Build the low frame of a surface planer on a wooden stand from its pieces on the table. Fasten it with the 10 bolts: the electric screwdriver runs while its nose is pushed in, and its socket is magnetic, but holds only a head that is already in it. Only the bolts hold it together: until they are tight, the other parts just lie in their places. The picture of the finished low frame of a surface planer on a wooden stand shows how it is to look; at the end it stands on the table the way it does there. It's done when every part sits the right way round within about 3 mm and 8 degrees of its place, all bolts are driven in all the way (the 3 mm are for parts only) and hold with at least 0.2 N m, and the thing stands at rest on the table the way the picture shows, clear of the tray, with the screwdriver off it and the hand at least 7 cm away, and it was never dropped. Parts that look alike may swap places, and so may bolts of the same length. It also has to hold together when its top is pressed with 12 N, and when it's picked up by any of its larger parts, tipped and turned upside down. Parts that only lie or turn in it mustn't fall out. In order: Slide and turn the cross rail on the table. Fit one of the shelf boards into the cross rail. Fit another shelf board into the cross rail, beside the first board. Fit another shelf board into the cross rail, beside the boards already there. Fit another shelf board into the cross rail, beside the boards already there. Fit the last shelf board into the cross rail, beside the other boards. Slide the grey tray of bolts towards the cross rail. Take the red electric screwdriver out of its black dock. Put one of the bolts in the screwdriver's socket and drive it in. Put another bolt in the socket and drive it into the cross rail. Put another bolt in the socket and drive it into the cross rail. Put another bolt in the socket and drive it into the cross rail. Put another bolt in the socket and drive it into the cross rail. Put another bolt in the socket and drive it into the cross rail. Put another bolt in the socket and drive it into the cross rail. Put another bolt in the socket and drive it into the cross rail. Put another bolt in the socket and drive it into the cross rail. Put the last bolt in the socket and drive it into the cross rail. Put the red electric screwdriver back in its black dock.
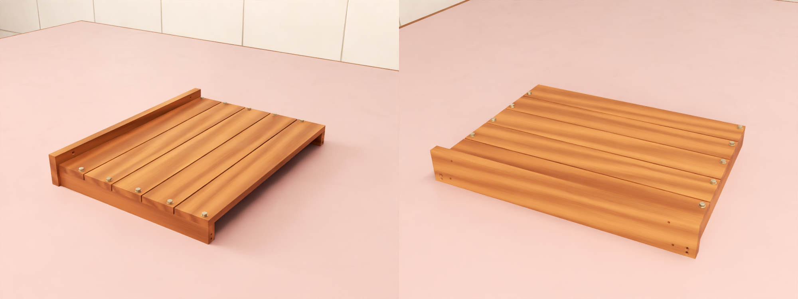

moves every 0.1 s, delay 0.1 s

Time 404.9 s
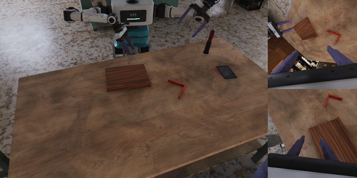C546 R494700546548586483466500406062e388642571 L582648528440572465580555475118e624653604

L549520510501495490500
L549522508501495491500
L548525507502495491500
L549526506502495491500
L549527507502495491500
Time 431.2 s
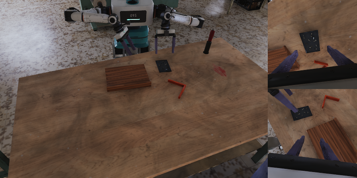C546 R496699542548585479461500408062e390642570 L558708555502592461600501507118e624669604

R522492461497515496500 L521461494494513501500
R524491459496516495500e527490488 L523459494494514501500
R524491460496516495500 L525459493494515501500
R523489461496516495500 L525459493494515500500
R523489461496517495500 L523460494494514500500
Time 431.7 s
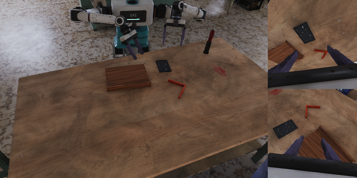C546 R508694521546580461437499422070e403638563 L570687552489587452598502481118e631663623

R520490464496515496500 L520464495494513501500
R517492468496513496500 L518469497495511501500
R512495476497510497500 L513476498497508500500
R507498485498506498500 L508485498498505500500
R503499492 L504493499499503500500
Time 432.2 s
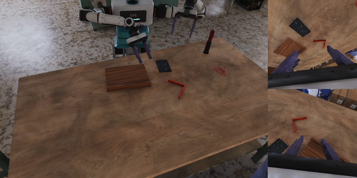C546 R518690503540574446419500441070e419636558 L580668549476582449591501459118e632660630

hold
hold
hold
R500500500500501500500
hold
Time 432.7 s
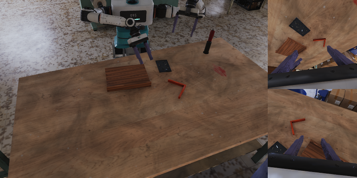C546 R519689501539573444418500443070e420637558 L581666549475582448590501456118e632660630

hold
B500500501
R502500500500499500500 L502500501499499500500 B500500507
R508500502500498500500 L506500505499498500500 B500500516
R515500504500497500500 L510500510500497500500 B500500525
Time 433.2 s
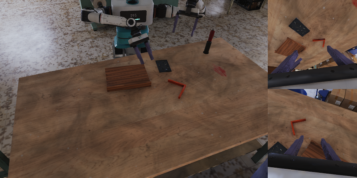C546 R522689501540573445419500441070e421637557 L583667551476581447591500459118e633660632

R519499505500497500500 L512500512500497500500 B500500534
R519500505500496500500 L512500513500496500500 B500500542
R519500506500496500500 L511500513500496500500 B500500550
R517500507500496500500 L510500513500497500500 B500500557
R516500507500497500500 L509500513501497500500 B500500563
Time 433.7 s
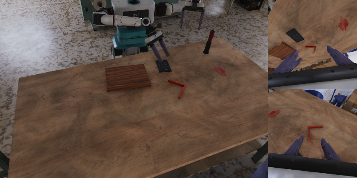C546 R554689511551573455434500425070e441637548 L602667573488581443598500480118e632659662

R514500507500497499500 L507500512501497500500 B500500568
R511500507 L505500511500497500500e496501511 B500500572
R509499507499498500500e507497503 L503500510 B500500575
R507499506499498500500 L503500508500498500500e496501507 B500500578
R505499504 L502500506 B500500580
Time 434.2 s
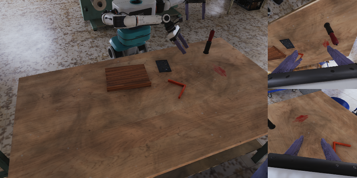C546 R594689538563573474462500408070e475637539 L620666612507582443599500512118e619658706

R504501503500499500500 L501500504500499500500 B500500579
B500500578
R499500500 L500500499 B500500576
R498500497 L500500497 B500500573
R497500494500501500500 L500500495501501500500 B500500569
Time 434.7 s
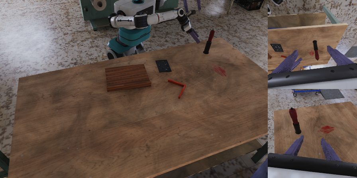C546 R623689574568573494492500400070e509638540 L625667653525581447590500543118e594659742

R496500493500502500500 L500500493501502500500 B500500564
R495500491500502500500 L501500491500502500500 B500500557
R495500488501502500500 L502500489500502500500 B500500550
R495500485501503500500 L503500487500503500500 B500500543
R495500485500503500500 L503500486500503500500 B500500536
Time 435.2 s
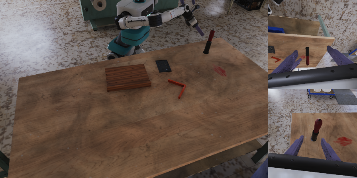C546 R635689599568573508511500401070e532638543 L622666677534582453581500559118e574659760

R495500484500503499500 L504500485500503500500 B500500527
R494500482500504500500 L504500484500504500500e515499491 B500500517
R494500480500504500500 L505500482500504500500 B500500508
R494500481500504500500 L505500482500504500500
R495501484500503500500 L504501486500503500500
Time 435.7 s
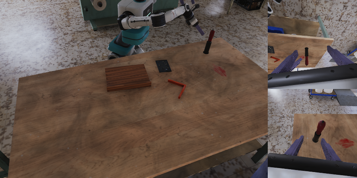C546 R635689600568573508511500401070e537637541 L621666678534582453581500559118e573660762

R497500490500502500500 L502500491500502500500
R498499495 L500500496
L500500498
hold
R500500500
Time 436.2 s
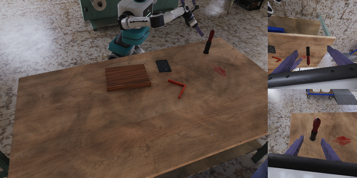C546 R633689596568573506509500400070e534637538 L622667674533582453582500557118e577660758

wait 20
R502500500
R505500501
R509500502
R515500502500501500500
R519501503
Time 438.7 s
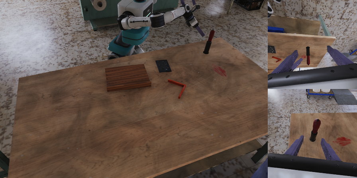C546 R636689596568573506509500400070e536637540 L622667674533582453582500557118e577660758

R521501504
R518500503
R512499502
R506500501
R502500500
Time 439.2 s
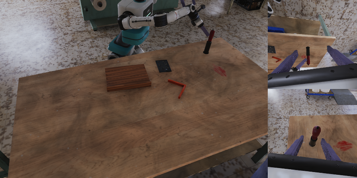C546 R645689598568573505508500400070e541639546 L622667674533582453582500557118e578660758

hold
R500500500500501500500
hold
hold
hold
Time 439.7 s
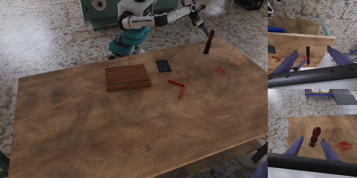C546 R646689598568573505507500400070e542639546 L622667674533582453582500557118e577660758

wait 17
R501501499
R502503498
R505507497
R508511495
R511513495
R512515496
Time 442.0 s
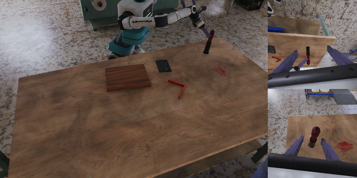C546 R648692596568573505507500400070e542641547 L622667674533582453582500557118e577660758

R513516498
R513514499
R512513500
R511511500
R508509501
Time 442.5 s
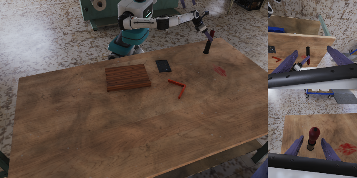C546 R655700595568573505507500400070e546647550 L622667674533582453582500557118e578660758

R506506501
R504504500
R502503500
R501501500
hold
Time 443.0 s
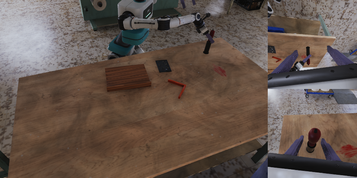C546 R658704595568573505507500400070e548649552 L622667674533582453582500557118e578660758

R500500500500500500460
R500500500500500500460
R500500500500500500460
hold
R500500500500500500460
R500500500500500500460
hold
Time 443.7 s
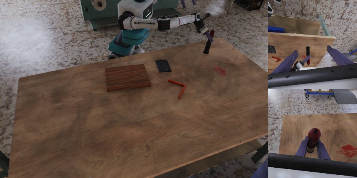C546 R658704595568573505507500400030e548649552 L622667674533582453582500557118e577660758

hold
hold
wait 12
R500499500
R500495500
R500490500
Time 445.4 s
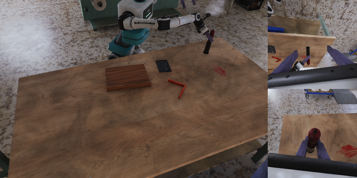C546 R658704595568573505507500400030e548649552 L622667674533582453582500557118e577660758

R500482500
R499476501
R499471501
R500468500
R500466500
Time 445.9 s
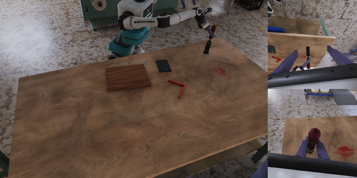C546 R658692595568573505507500400030e547645553 L622667674533582453582500557118e578660758

R500466499
R500467499500500499500
R500471499
R501476500
R500484500
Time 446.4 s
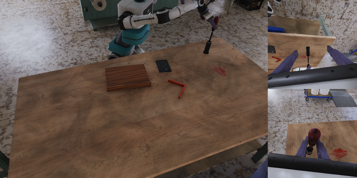C546 R658675595568573505507500400030e546638556 L622667674533582453582500557118e578660758

R500490500
R500495499
hold
hold
hold
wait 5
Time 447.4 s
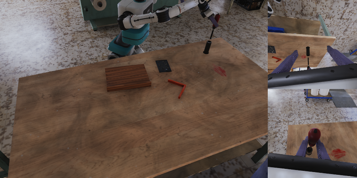C546 R658672595569573505507500400030e546636557 L622667674533582453582500557118e577660758

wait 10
R499497501 L500498500
R499493501e500492501 L500494500e500494500
R500486500e500485501 L500487500e499486501
R500479500e500479500 L499480500e499480501
R499475500e500475500 L499476500e499475500
R499472500e500471499 L500473500e499471500
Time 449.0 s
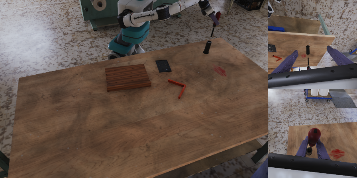C546 R658666595569573505507500400030e546630557 L622661674533582452582500557118e578655758

R500468500e501468499 L500469500e499468501
R500466500e502466498 L500467500e500467500
R500467500e502465497 L500467500e500467500
R500468500e503466495 L500469500e500468501
R500471500e505468494 L499472500e500471501
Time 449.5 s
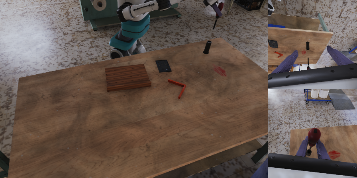C546 R658649595569572505507500400030e545613559 L622644674533582453582500557118e577638758

R500475501e506471493 L499476500e501476501
R500480501e506476492 L500481500e501481501
R500487501e506482492 L501488500
R501494500e506490492 L500495501e501494502
hold
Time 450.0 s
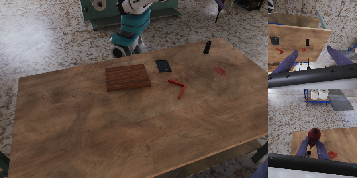C546 R658637595569572505507500400030e545601559 L622632674533582453582500557118e577625759

hold
hold
hold
hold
hold
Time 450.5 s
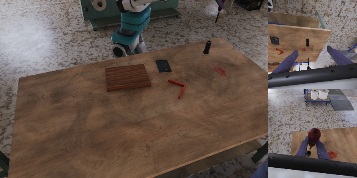C546 R658637595569573505507500400030e546601558 L622632674533582453582500557118e577625759

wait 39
R499499500
R495501498 L500505498501499501500
R490504495500501500500 L500511497501497502500
R481509489500502500500 L499521493503494504500
R472513486500503500500 L499532490504490507500
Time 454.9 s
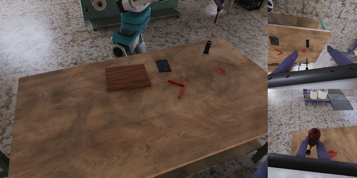C546 R655638593569573504506500400030e544600555 L622635673533583455580501560118e578626758

R465517481500503500500 L497541488505488508500
R461520479500504501500 L496545488506487509500
R460522479501504501500 L496547488506486510500
R460524480500504501500 L497548488506486510500
R459525478500504501500 L497549488506486510500
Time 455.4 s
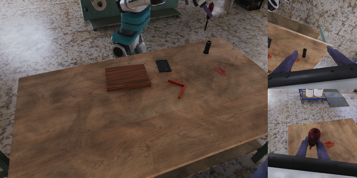C546 R634649583569572500499500400030e531600537 L621659666526592472562506578118e585629752

R459523477500505501500 L497549487506486510500
R461521479500504501500 L496548485506486509500e519512477
R465517484500503501500e476504482 L496547483506487509500
R475512489500503501500 L497546483506487510500
R485506493 L497548484506486510500
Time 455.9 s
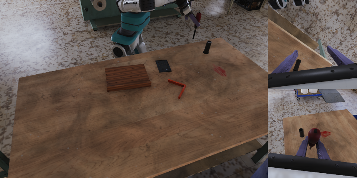C546 R614660573569572495492501400030e516604523 L619686658513599489538505592118e596635739

R493505496 L497545486505487508500
L498537488504489507500
R499499500 L499525492503493505500
L499515495501496503500
L499507497500498501500
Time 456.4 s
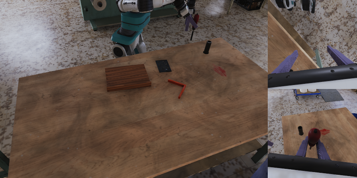C546 R611662572568573494491500400030e513604522 L618706651500600499519501598118e601644726

hold
hold
hold
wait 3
B500500498
R498499497500501500500 L500500498 B500500492
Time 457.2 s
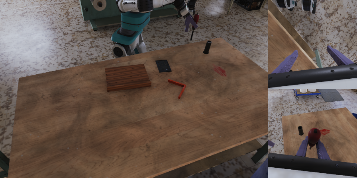C546 R611662572568573494491500400030e513604522 L617707651500600499518501598118e602645725

R495499492500502500500 L500500492500502500500 B500500482
R491499487500503500500 L500500486501503500500 B500500473
R489500485500504500500 L500500483501504500500 B500500464
R489500486500504500500 L499499484500504500500 B500500456
R488499487500504500500 L499499485499503500500 B500500449
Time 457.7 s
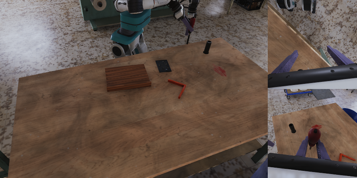C546 R599662555566573484476500403030e499605519 L617707633500600500532500595118e609646710

R488499488500503500500 L498500485500503499500 B500500442
R489499489500503500500 L497500486500503499500 B500500436
R489499491500503500500 L496500487500503500500 B500500431
R489499493500503500500 L496500490500503500500 B500500427
R491499494500503500500 L496500492500503500500 B500500423
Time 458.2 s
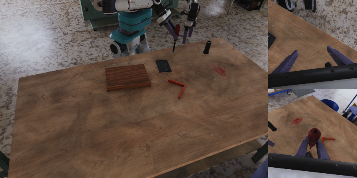C546 R566662528559573465448500414030e463606520 L607707597500600500559500581118e620646675

R493499496 L497499494 B500500421
R494499498500501500500 L497499495499501500500 B500500421
B500500421
R499499500 B500500422
R501499500 L501500501 B500500424
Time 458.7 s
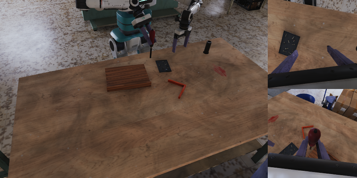C546 R524662511544573448423501436030e423607536 L584707563499600500582501557118e621647633

R503500501 L502500502 B500500428
R506499502499499500500 L504500504500499500500 B500500432
R508499501499498500500 L506500505500498500500 B500500438
R510499501500498500500 L507500506500498500500 B500500444
R512500501500498500500e509495497 L508500506500497500500 B500500451
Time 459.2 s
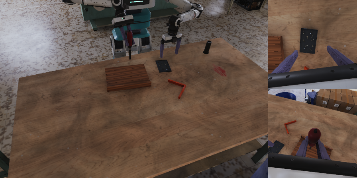C546 R490662508530573438410500457030e397606559 L561707543500600500593500536118e614647600

R514499500500497500500 L510500507500497500500 B500500458
R515498499500497500500 L512500507500497500500 B500500466
R517499499500496500500 L513500508500497500500 B500500475
R519500499500496500500 L514500509500496500500 B500500485
R520499499500496500500 L515500509500496500500 B500500494
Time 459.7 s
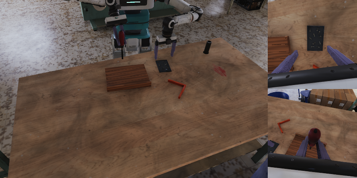C546 R479662509526573436407500463030e390605571 L553707539500600500596500528118e610647588

R519499500500496500500 L514500508500496500500
R514499500499497500500 L511500506500497500500
R508499500 L506500504500498500500
R503499500 L503500502
R501499500
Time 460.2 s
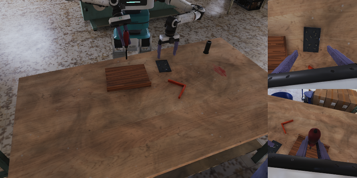C546 R487662509528573437409500459030e395604568 L559707542500600500594500534118e615646592

hold
L501500501
R500499500500499500500
L500500500
L500500500
hold
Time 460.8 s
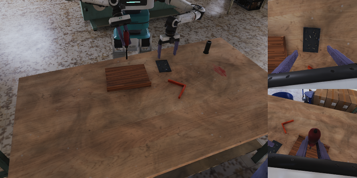C546 R487662508529573438409500458030e395604568 L559707542500600500594500534118e615646592

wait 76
R500500500 L499501500500499500500
R499500498500501500500 L499502501500497500460
R496503493500502500500 L497504501500493500460
R491506487500502500500 L496507502499490499460
R486508482500503500500 L494510503499487499500
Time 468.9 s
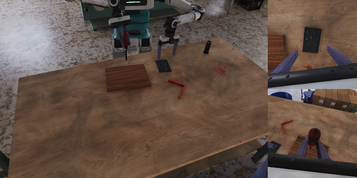C546 R486663506528573437408500460030e395605568 L558709542500600500591500541118e615647592

R483509478500504500500 L492511503499484499460
R483509477499504500500 L492513503499483499460
R485509477499504500500 L493513503499483500460
R488508482500503500500 L493513504499483500460
R492504489 L493513505499484500460
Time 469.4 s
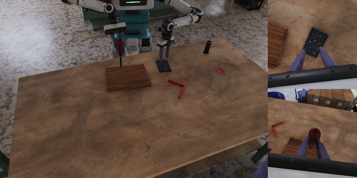C546 R477668494523573435406500466030e393609568 L554715544502600498574500567044e613651591

R495502494500501500500 L493514505499487500472
L495517503499490500500
L497519501500494500500
L499517500500497500500
L500513500
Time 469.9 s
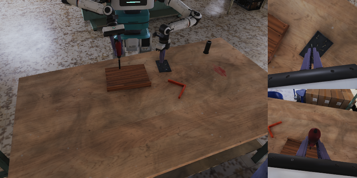C546 R475669492522573435405500467030e393610568 L552724546503600498560500580007e611656592

L500509500
L500505500
L500502500
hold
L500500500
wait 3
